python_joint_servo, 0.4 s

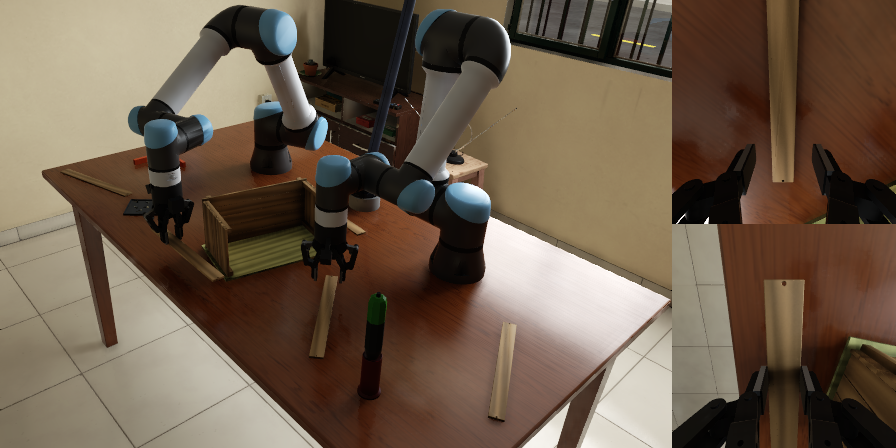R joints 19 31 90 121 90 -71, 634 -76 848, 0 0 -100, -100 0 0, 30. L joints -2 -3 138 135 90 40, 418 297 831, -1 0 -100, 67 -74 0, 56. Camera 1223 1163 1638, -60 -63 -49, -74 67 4
right.servo_j([0.338, 0.539, 1.566, 2.107, 1.569, -1.235])
right.gripper.move(0.030)
left.servo_j([-0.034, -0.057, 2.410, 2.352, 1.566, 0.701])
left.gripper.move(0.056)

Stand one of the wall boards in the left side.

right.servo_j([0.350, 0.450, 1.432, 1.875, 1.571, -1.386])
right.gripper.move(0.021)
